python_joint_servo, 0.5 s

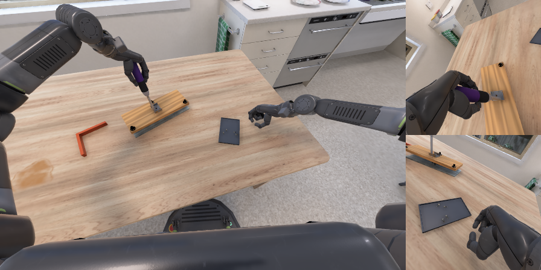R joints 97 66 -119 98 115 -25 -12, 482 -270 35, -13 28 -95, 87 49 2, 2, tips 17 35 106, 18 59 107, 6 43 74, -10 40 66, -22 39 60. L joints 93 43 -76 80 84 -71 3, 599 218 206, -10 7 -99, -83 54 12, 22, tips 16 -27 124, 24 -66 125, 6 -62 124, -11 -43 56, -22 -42 51. Torso joints 242. Base. Head -3 53. Camera 108 -5 556, 53 -4 -85, -6 -100 0
right.servo_j([1.687, 1.149, -2.076, 1.709, 2.012, -0.441, -0.216])
right.gripper.move(0.002)
right.move_thumb(0.017, 0.035, 0.106)
right.move_index(0.018, 0.059, 0.107)
right.move_middle(0.006, 0.043, 0.074)
right.move_ring(-0.010, 0.040, 0.066)
right.move_little(-0.022, 0.039, 0.060)
left.servo_j([1.615, 0.757, -1.327, 1.399, 1.472, -1.246, 0.058])
left.gripper.move(0.022)
left.move_thumb(0.016, -0.027, 0.124)
left.move_index(0.024, -0.066, 0.125)
left.move_middle(0.006, -0.062, 0.124)
left.move_ring(-0.011, -0.043, 0.056)
left.move_little(-0.022, -0.042, 0.051)
torso.move(0.242)
base.move(0.000, 0.000, 0.000)
head.move(-0.059, 0.922)

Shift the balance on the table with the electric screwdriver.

right.servo_j([1.687, 1.149, -2.077, 1.709, 2.011, -0.441, -0.215])
right.gripper.move(0.001)
right.move_thumb(0.018, 0.035, 0.106)
right.move_little(-0.021, 0.039, 0.060)
left.servo_j([1.634, 0.759, -1.356, 1.386, 1.477, -1.220, 0.045])
left.gripper.move(0.007)
left.move_thumb(0.016, -0.052, 0.115)
left.move_index(0.021, -0.055, 0.122)
left.move_middle(0.006, -0.060, 0.123)
left.move_ring(-0.010, -0.043, 0.056)
left.move_little(-0.021, -0.042, 0.051)
